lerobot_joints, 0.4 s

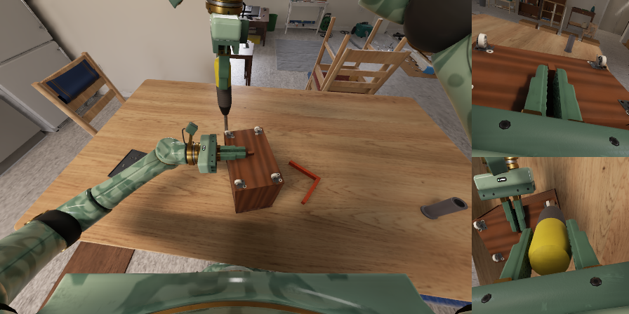R joints 122 2 -95 63 -102 113 -73, 526 32 371, -1 10 -100, 99 13 1, 37. L joints 39 34 -50 104 -69 45 -89, 440 -16 194, 5 -100 -3, -100 -5 0, 9. Torso joints 297. Base. Head 0 54. Camera 156 0 562, 59 0 -81, 0 -100 0
{"right_j1.pos": 121.5, "right_j2.pos": 2.1, "right_j3.pos": -94.9, "right_j4.pos": 63.1, "right_j5.pos": -102.4, "right_j6.pos": 112.9, "right_j7.pos": -73.2, "right_grip.pos": 34, "left_j1.pos": 38.6, "left_j2.pos": 33.9, "left_j3.pos": -50.3, "left_j4.pos": 103.6, "left_j5.pos": -69.1, "left_j6.pos": 45.1, "left_j7.pos": -88.9, "left_grip.pos": 8, "t1.pos": 296.7, "forward.pos": 0.0, "left.pos": 0.0, "turn_left.pos": 0.0, "pan.pos": 0.0, "tilt.pos": 53.9}

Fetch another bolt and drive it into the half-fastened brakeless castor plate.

{"right_j1.pos": 121.3, "right_j2.pos": 1.9, "right_j3.pos": -95.1, "right_j4.pos": 62.4, "right_j5.pos": -102.3, "right_j6.pos": 113.1, "right_j7.pos": -73.9, "right_grip.pos": 0, "left_j1.pos": 38.6, "left_j2.pos": 33.9, "left_j3.pos": -50.3, "left_j4.pos": 103.5, "left_j5.pos": -69.1, "left_j6.pos": 45.2, "left_j7.pos": -88.9, "left_grip.pos": 9, "t1.pos": 296.6, "forward.pos": -0.1, "left.pos": 0.0, "turn_left.pos": 0.0, "pan.pos": 0.0, "tilt.pos": 53.8}
